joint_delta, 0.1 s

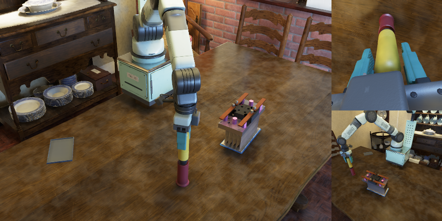R joints 31 49 -3 81 3 51 -62, 479 -342 192, -1 0 -100, 45 -89 0, 48. Camera 1024 -1010 877, -57 61 -55, 73 68 0

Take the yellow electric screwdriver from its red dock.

R501517502504500477500500
